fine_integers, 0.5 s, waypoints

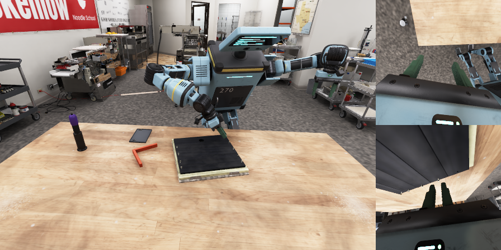R 489 -198 84, 16 56 -81, -96 26 -1, 15. L 440 371 257, 0 0 -100, -50 -86 0, 71. Base. Camera 1292 -552 594, -87 17 -47, 19 98 1
48902,-19831,8354,-15794,20643,4999,1520,44021,37097,25709,-30312,8203,10,7106,0,0,0

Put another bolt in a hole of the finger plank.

46007,-29455,10354,-17121,23075,2767,2430,44014,37047,25725,-30309,8204,8,7106,0,-9,-3
